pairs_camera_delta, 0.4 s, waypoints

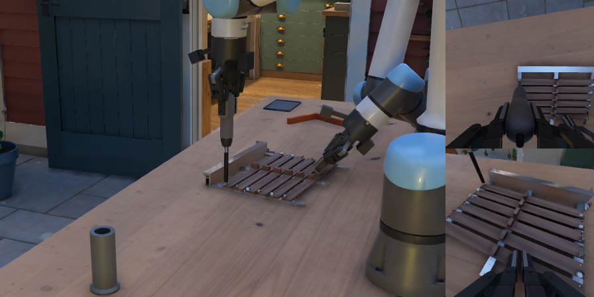R 239 36 1504, -65 70 28, 11 -28 95, 6. L 11 -96 1376, -2 96 29, 50 -24 83, 34. Camera 513, 1 -96 -29

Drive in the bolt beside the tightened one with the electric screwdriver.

R: position x=+0 y=+5 z=+2 rotation rx=-0.3 ry=+0.4 rz=-0.8 grip=+2 | L: position x=+14 y=-3 z=-9 rotation rx=-0.4 ry=+0.1 rz=-0.3 grip=-10
